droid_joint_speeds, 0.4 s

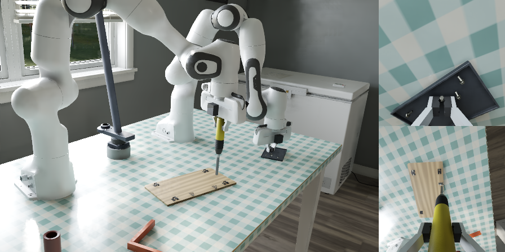R joints 21 9 21 121 -4 50 -26, 482 16 246, 0 1 -100, 94 -34 -1, 29. L joints -14 24 -3 146 6 10 -47, 476 499 17, 0 0 -100, 40 92 0, 6. Camera 1085 -1031 635, -55 78 -31, 81 59 5

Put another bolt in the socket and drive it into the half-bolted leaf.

[0.00, 0.00, 0.00, 0.00, 0.00, 0.00, 0.00, 1.00, 0.00, -0.02, 0.00, 0.00, 0.00, 0.01, 0.00, 0.74]
